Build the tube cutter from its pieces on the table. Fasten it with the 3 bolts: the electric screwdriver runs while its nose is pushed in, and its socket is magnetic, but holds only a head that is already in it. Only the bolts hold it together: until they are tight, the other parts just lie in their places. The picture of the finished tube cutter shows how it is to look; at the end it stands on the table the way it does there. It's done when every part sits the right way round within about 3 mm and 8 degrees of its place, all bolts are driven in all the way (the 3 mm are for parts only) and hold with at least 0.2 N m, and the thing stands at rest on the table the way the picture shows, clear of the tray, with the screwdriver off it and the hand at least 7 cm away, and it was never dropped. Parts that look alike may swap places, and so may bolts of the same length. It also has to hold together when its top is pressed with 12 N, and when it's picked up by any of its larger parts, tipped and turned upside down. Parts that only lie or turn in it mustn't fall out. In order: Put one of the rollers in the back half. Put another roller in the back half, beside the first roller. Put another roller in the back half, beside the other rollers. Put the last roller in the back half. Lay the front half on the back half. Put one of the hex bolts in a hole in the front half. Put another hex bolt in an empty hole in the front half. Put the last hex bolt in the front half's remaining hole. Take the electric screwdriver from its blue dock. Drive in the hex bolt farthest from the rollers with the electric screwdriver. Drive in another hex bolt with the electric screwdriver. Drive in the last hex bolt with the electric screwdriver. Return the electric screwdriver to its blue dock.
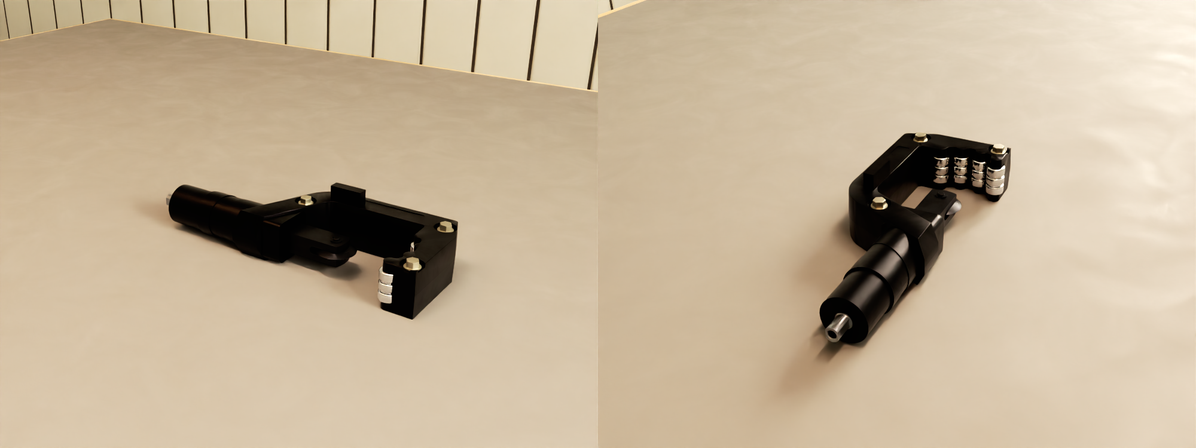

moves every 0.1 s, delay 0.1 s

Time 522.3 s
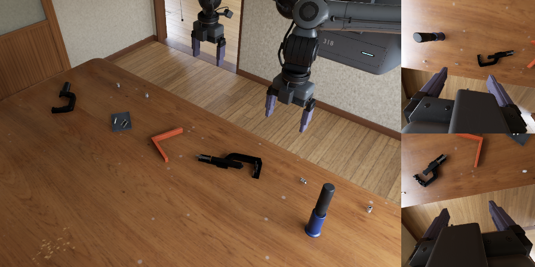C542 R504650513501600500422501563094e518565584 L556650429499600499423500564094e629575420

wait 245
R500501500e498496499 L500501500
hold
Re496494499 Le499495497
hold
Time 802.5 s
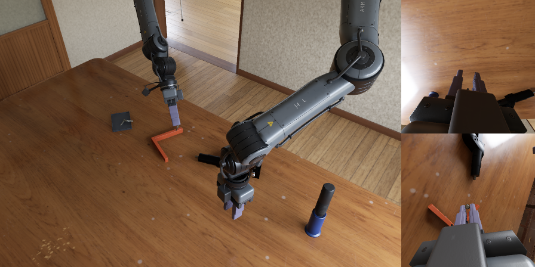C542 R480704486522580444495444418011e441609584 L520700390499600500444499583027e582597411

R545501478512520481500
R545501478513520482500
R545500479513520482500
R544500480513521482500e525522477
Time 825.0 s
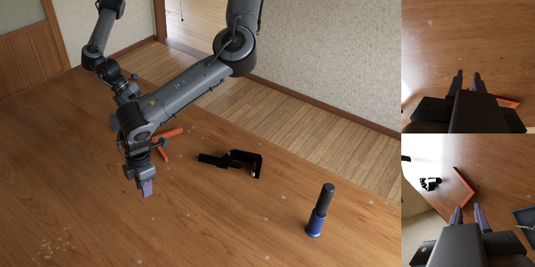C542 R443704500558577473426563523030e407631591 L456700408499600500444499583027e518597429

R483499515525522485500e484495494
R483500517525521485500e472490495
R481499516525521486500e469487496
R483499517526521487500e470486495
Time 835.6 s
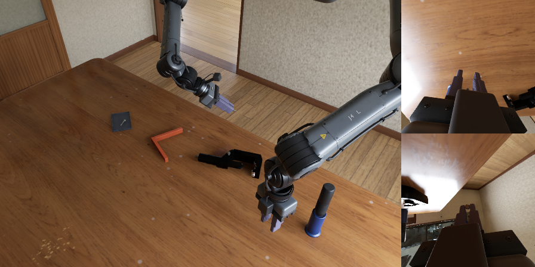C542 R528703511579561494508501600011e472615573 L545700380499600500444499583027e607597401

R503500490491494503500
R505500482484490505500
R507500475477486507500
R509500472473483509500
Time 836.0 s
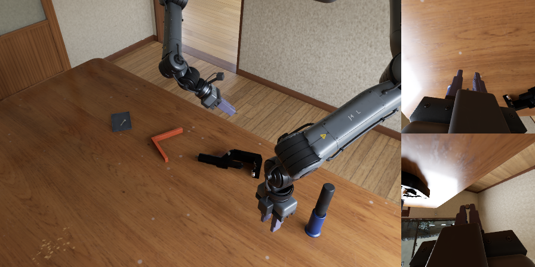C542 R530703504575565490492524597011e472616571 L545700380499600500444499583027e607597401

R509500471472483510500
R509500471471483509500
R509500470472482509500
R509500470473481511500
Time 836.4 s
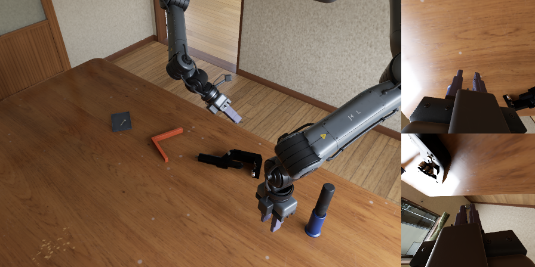C542 R534703491570569480462559572011e473617567 L545700380499600500444499583027e607597401

R509499470474481513500
R509500471474481515500
R509500470475480515500
R509499470475480514500
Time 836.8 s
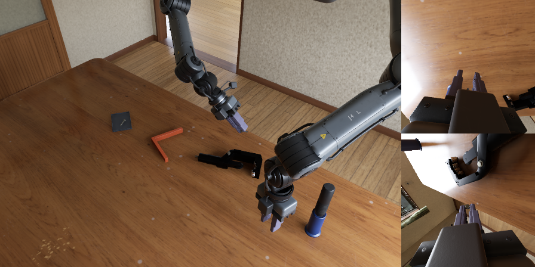C542 R538703478562573472433568530011e474620561 L545700380499600500444499583027e607597401

R508500470475480514500e500502483
R508501471476480516500
R507501469478480517500
R508502470479479518500
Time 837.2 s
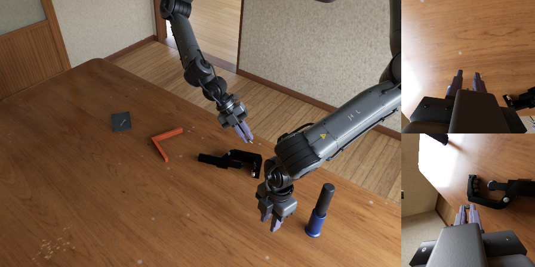C542 R542703465555575463417552483011e474621553 L545700380499600500444499583027e607597401

R508500471479479519500
R508500474480479520500
R506502477480479520500
R505506479483483516500
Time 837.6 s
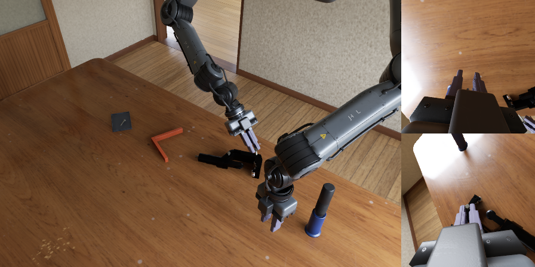C542 R545705452544577454420511441011e476622544 L545700380499600500444499583027e607597401

R506511482488488510500
R505513487493494506500
R502514494
R500511499
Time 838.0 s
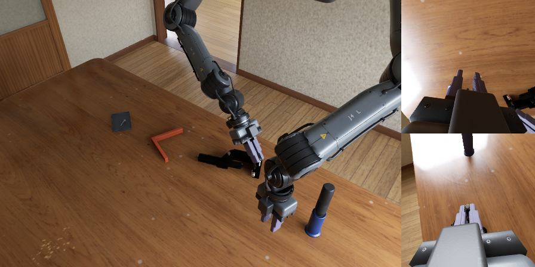C542 R547710447542576451424500434011e480624539 L545700380499600500444499583027e607597401

hold
hold
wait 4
R500500500500499500500
Re497498497
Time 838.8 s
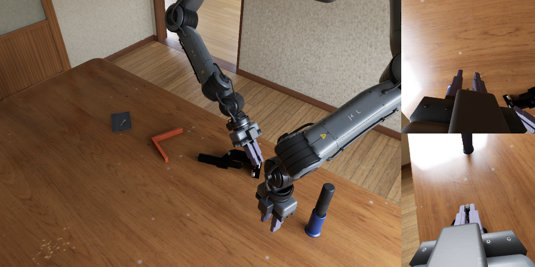C542 R547711447542576451424500435011e480624539 L545700380499600500444499583027e607597401

hold
hold
hold
hold
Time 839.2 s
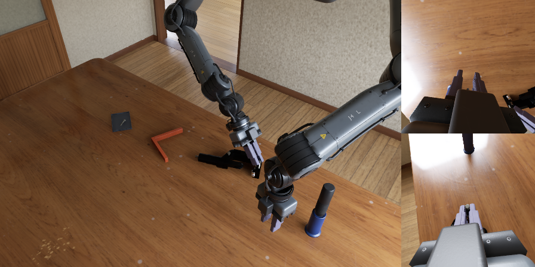C542 R547711447543576452425500434011e479624538 L545700380499600500444499583027e607597401

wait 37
R499503501
R498508501
R499507501
hold
R500500500
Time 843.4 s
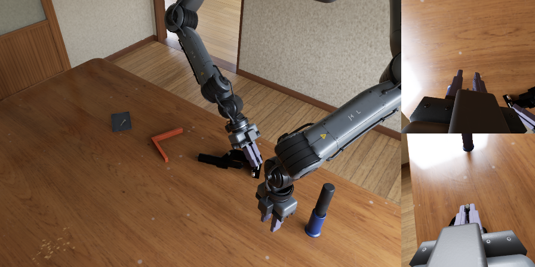C542 R546713448543576452425500434011e480624538 L545700380499600500444499583027e607597401

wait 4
R500501500
R500502501
R500503501
R500503500
R501502499
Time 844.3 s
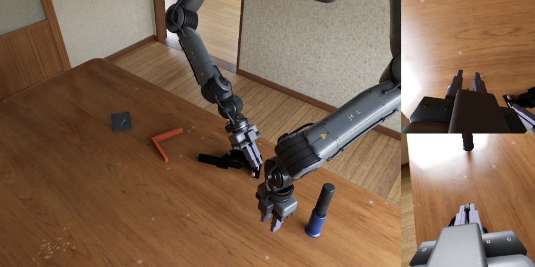C542 R546714448543576451425500434011e480624538 L545700380499600500444499583027e607597401

R501503500
hold
R501502500
hold
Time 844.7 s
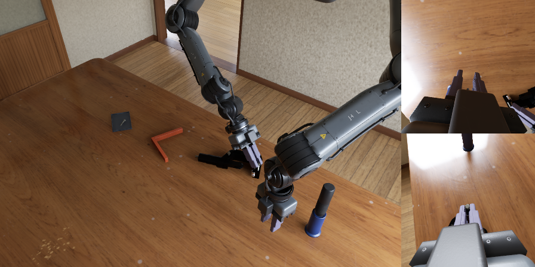C542 R546714447543576451425500434011e481624538 L545700380499600500444499583027e607597401

R501502499
hold
hold
R500500500
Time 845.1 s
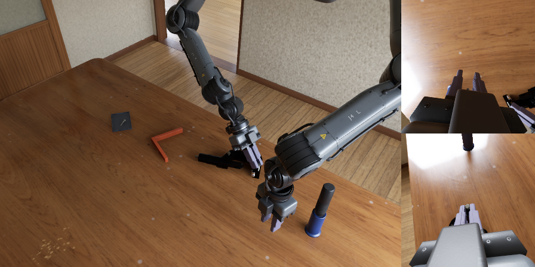C542 R547715447543576452425500434011e481625537 L545700380499600500444499583027e607597401

R499501500
hold
R499501501
hold
R498502502
hold
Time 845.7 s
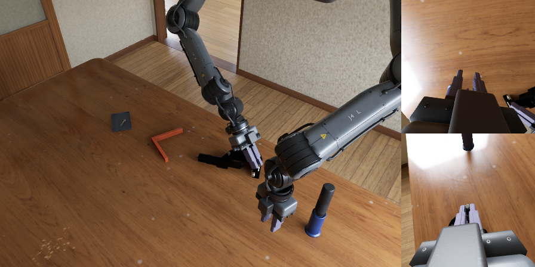C542 R547715447543576451425500434011e481625537 L545700380499600500444499583027e607597401

R498503502
R499502502
R499501501
R499501501
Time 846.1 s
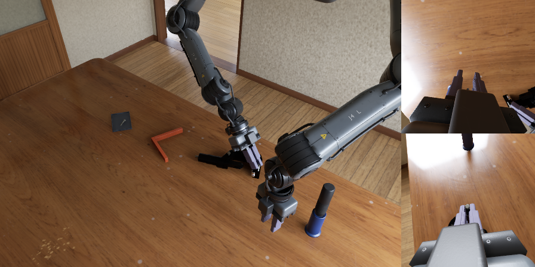C542 R547716447543576451425500434011e481625537 L545700380499600500444499583027e607597401

hold
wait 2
Re527517525
R499500501501500500514
R500501503500501500506
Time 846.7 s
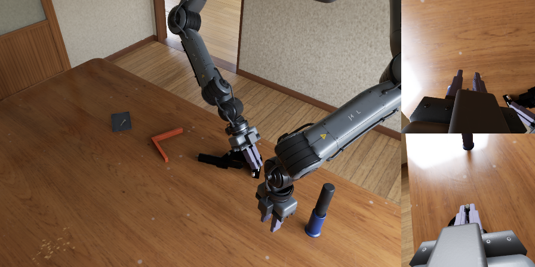C542 R547716447543576452425501434011e488629543 L545700380499600500444499583027e607597401

R498500499
hold
hold
hold
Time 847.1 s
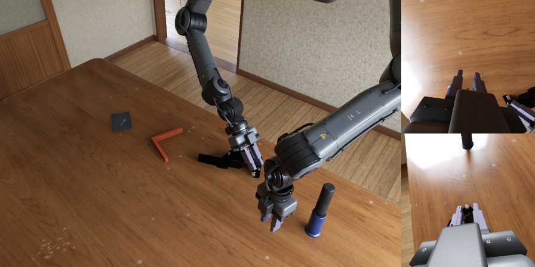C542 R546716447543576451425500434021e488629544 L545700380499600500444499583027e607597401

hold
hold
hold
hold
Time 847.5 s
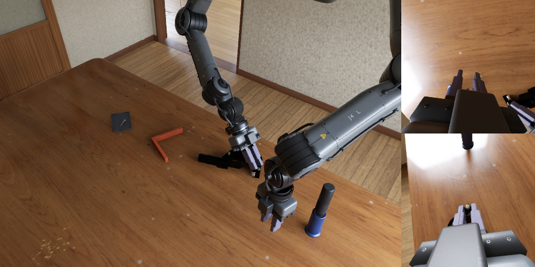C542 R546716447543576451425500434017e488629544 L545700380499600500444499583027e607597401

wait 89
R500499500
R500492501
R498482501500500500513
R488476507500499502500
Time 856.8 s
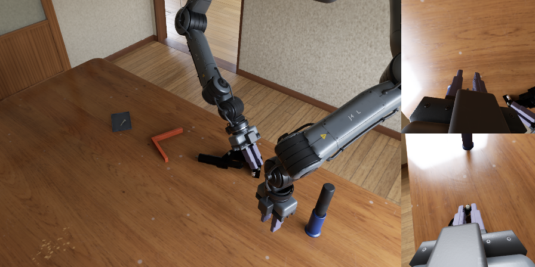C542 R546713447543576451425500434017e487628545 L545700380499600500444499583027e607597401

R476475514499497505500
R467483519496491511500
R461493521492486519500
R458499523492485521500
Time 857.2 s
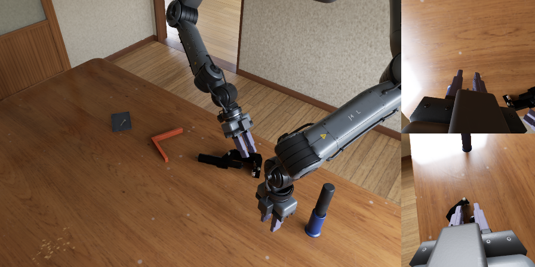C542 R535704454537579451432488428030e476622554 L545700380499600500444499583027e607597401

R456500526493486520500e474478521
R455500525493487519500
R455501525493487519500
R456501525493487519500
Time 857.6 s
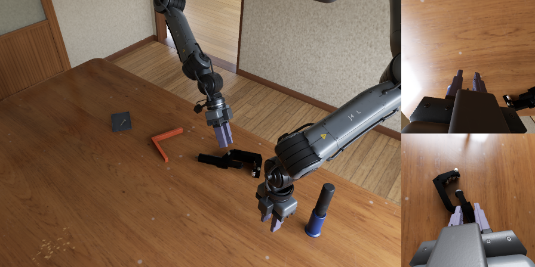C542 R515705465522583449456461419030e465612563 L545700380498600500444499583027e607597401

R456500524493487518500
R455500524493487518500
R454499524493487519500
R454500525493487519500
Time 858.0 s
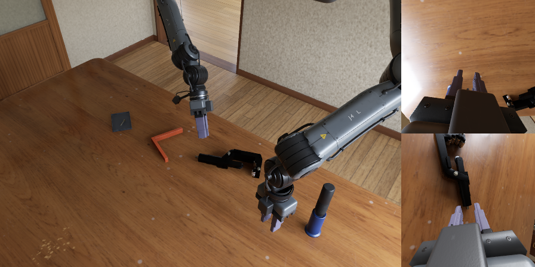C542 R495705475510582443487444418030e460603574 L545700380499600500444499583027e607597401

R454501524494487519500
R454501525497487520500
R453501526501488520500e492481511
R453502527502488520500
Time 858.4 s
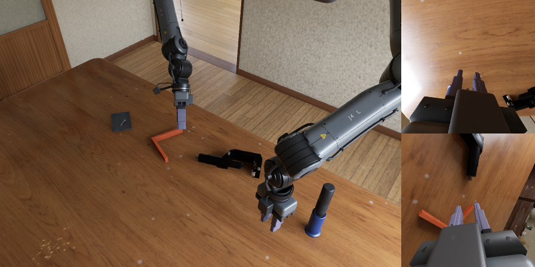C542 R474705487498579439521440423030e457594580 L545700380499600500444499583027e607597401

R453501527502488521500
R455500527502489521500
R455499525502489520500
R455499524502488520500
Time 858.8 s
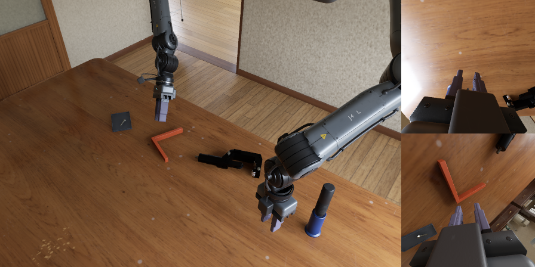C542 R453705498484578440551454427030e455588585 L545700380499600500444499583027e607597401

R454498524502488521500
R455499524503488521500
R454500524503488521500
R456502522502488521500
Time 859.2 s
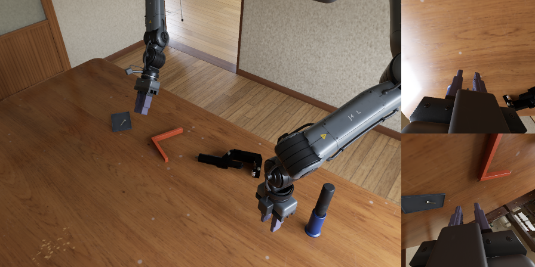C542 R433704509471573438575477438030e455586587 L545700380499600500444499583027e607597401

R462505521502487522500e502509495
R472514516501491515500
R480522511500497506500
R490523506
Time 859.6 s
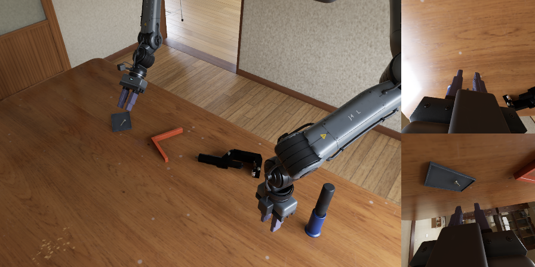C542 R418708517464566434587499451030e457592583 L545700380499600500444499583027e607597401

R497517502
R500510501
hold
hold
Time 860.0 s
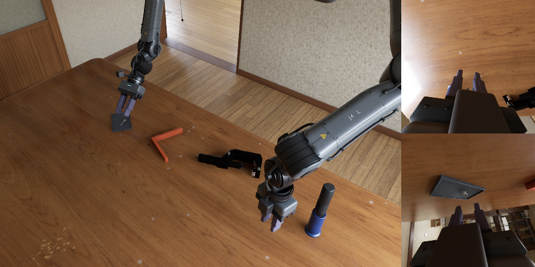C542 R416715518463566434587500451030e459597581 L545700380499600500444499583027e607597401

hold
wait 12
R500500500500500500485
R500505500501497500500
R500512500501492500500
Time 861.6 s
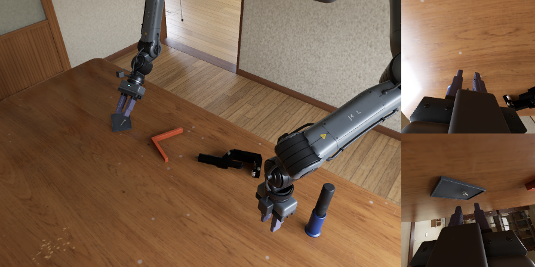C542 R416716518464567435588500452030e459597581 L545700380499600500444499583027e607597401

R499515500500491500500
R499514501500495500500
R499512501500498500500
R500510500
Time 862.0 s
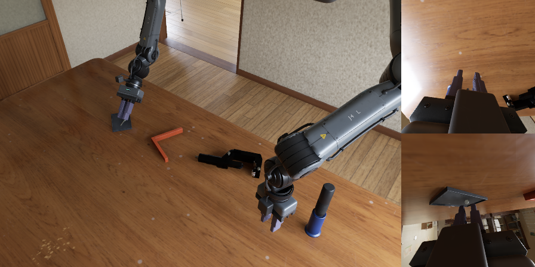C542 R416722518470566431592500460015e462604576 L545700380499600500444499583027e607597401

R500507500
hold
hold
R500500501500500500485
hold
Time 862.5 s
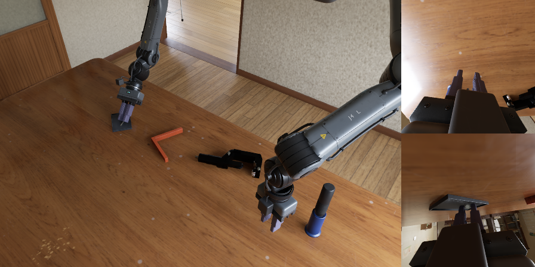C542 R416723518470566431592500460015e463606575 L545700380499600500444499583027e607597401

R500500500
hold
hold
hold
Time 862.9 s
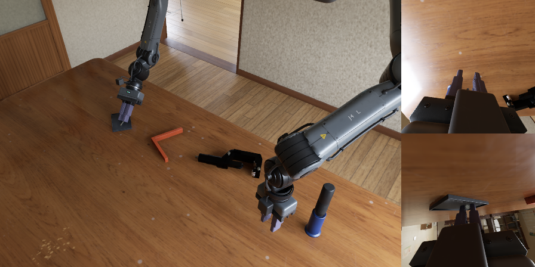C542 R416723518470566431592500460011e463606575 L545700380499600500444499583027e607597401

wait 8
R500497500
R500488499
R500477499
R504465498
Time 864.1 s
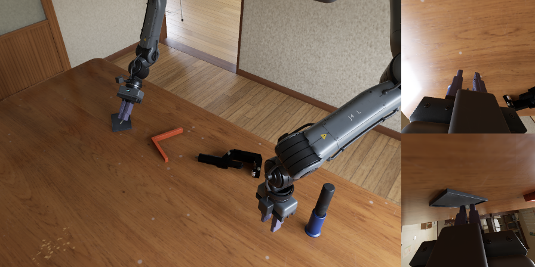C542 R416716518470566432592500460011e460600578 L545700380499600500444499583027e607597401

R512461495500501498500
R524468490501505491500
R535479485501508485500
R542491482502510481500
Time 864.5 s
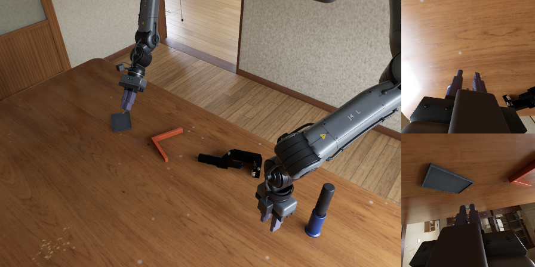C542 R426704514473571435588490453011e454585586 L545700380499600500444499583027e607597401

R545499481502511479500
R546502479502511480500
R548502478503511480500e497503492
R549501478502511481500
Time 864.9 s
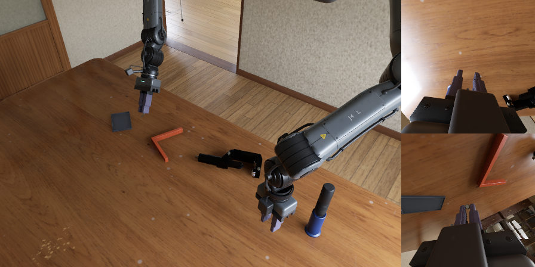C542 R446705505486580441572467438011e453584585 L545700380499600500444499583027e607597401

R548500478502511481500
R550500479502511480500
R549499479502510481500
R549500480502510481500
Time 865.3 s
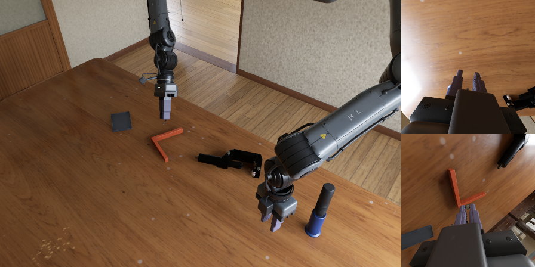C542 R468705496500583445548451427011e454588582 L545700380499600500444499583027e607597401

R548501481503511481500
R547501480505512482500
R547501480508512483500e502517479
R546500480510512484500
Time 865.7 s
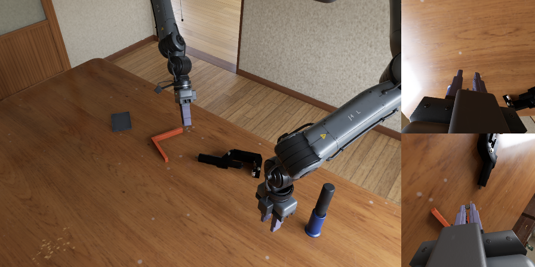C542 R490705488514585450520448417011e455596575 L545700380499600500444499583027e607597401

R545500480510512485500
R547500481511512485500
R548500480511512485500
R547500479511513485500
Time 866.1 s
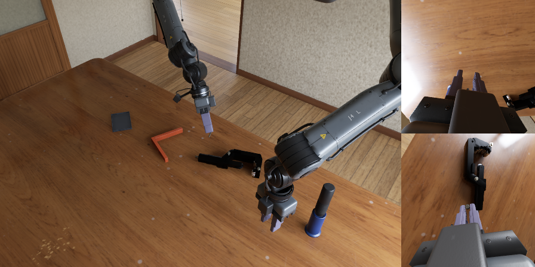C542 R510705479526588460493461408011e459605564 L545700380499600500444499583027e607597401

R548500480511513485500
R547500480511512485500
R546500479511513485500
R544499479512515483500e520519472
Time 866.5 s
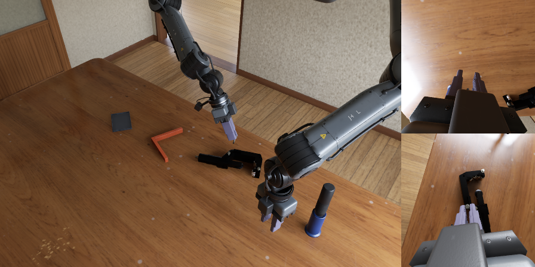C542 R531705470539587469467481407011e468616552 L545700380499600500444499583027e607597401

R541500482512514483500
R535505485508509488500
R527510488504504494500
R515513494501502498500
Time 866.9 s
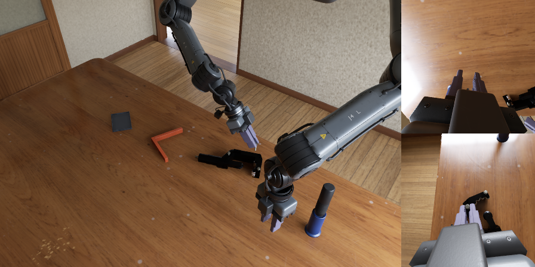C542 R547707463550582473452500412011e476623542 L545700380499600500444499583027e607597401

R505512498
R500507501
hold
hold
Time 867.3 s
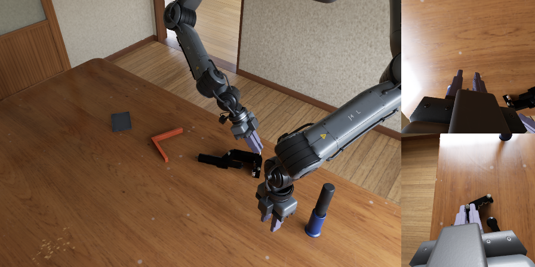C542 R548711463550582472452500413011e478624542 L545700380499600500444499583027e607597401

hold
R500500500
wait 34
R500501500
R500504501
R500506502
R500506503
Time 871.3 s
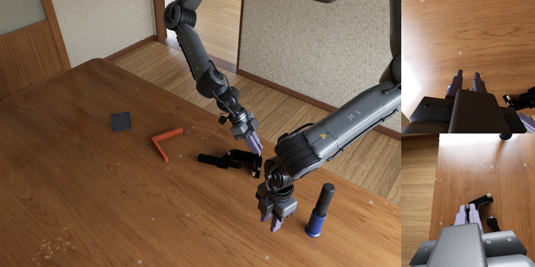C542 R548712463550582472452500413011e479624542 L545700380499600500444499583027e607597401

R500504502
R500502501
hold
hold
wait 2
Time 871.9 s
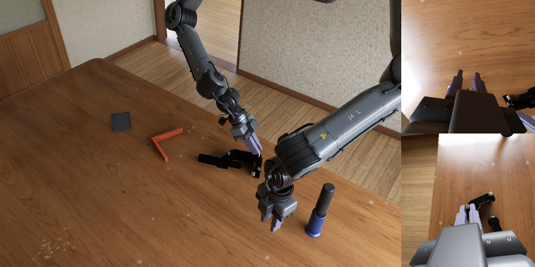C542 R548713463550582472452500413011e479624542 L545700380499600500444499583027e607597401

hold
R500501500
R500502500
hold
R500502500
R500502500
R501502500
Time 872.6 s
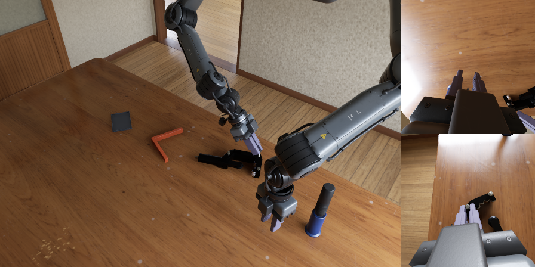C542 R549714463550582472452500413011e479624542 L545700380499600500444499583027e607597401

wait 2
R502502500
R502501499
hold
R501501499
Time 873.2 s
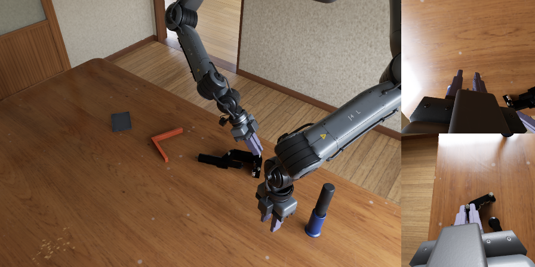C542 R549714463550582472452500413011e480625542 L545700380499600500444499583027e607597401

R500502499
hold
R499502500
hold
R498502501
hold
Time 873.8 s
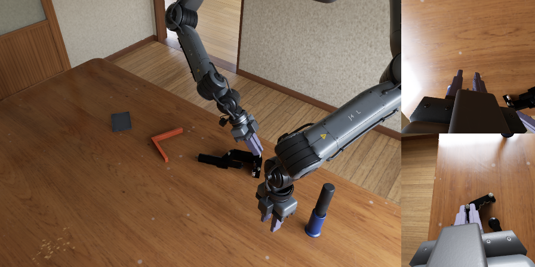C542 R549714463551582472452500412011e480624542 L545700380499600500444499583027e607597401

R498502501
R498501501
R499501501
R500501501
R500501501
